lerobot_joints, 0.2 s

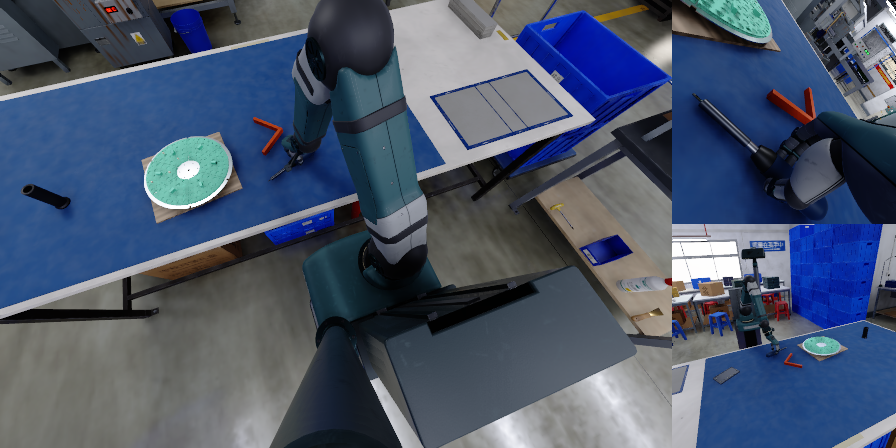R joints -13 30 127 -14 -10, 535 121 21, 4 -10 -99, 93 37 0, 24, tips 16 28 123, 21 67 125, 5 68 125. Torso joints 541. Base. Camera -7 155 707, 34 -12 -93, -33 -95 0
{"j1.pos": -13.3, "j2.pos": 29.9, "j3.pos": 126.8, "j4.pos": -14.3, "j5.pos": -10.3, "grip.pos": 25, "thumb_x.pos": 15.9, "thumb_y.pos": 28.4, "thumb_z.pos": 123.5, "index_x.pos": 21.5, "index_y.pos": 67.0, "index_z.pos": 124.9, "middle_x.pos": 4.5, "middle_y.pos": 67.7, "middle_z.pos": 124.6, "t1.pos": 541.2, "forward.pos": 0.0, "left.pos": 0.0, "turn_left.pos": 0.0}

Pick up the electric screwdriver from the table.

{"j1.pos": -13.3, "j2.pos": 28.4, "j3.pos": 127.1, "j4.pos": -12.9, "j5.pos": -10.3, "grip.pos": 10, "thumb_x.pos": 17.7, "thumb_y.pos": 53.5, "thumb_z.pos": 114.5, "index_x.pos": 20.5, "index_y.pos": 49.0, "index_z.pos": 118.8, "middle_x.pos": 4.7, "middle_y.pos": 59.4, "middle_z.pos": 122.0, "t1.pos": 541.2, "forward.pos": 0.0, "left.pos": 0.0, "turn_left.pos": 0.0}
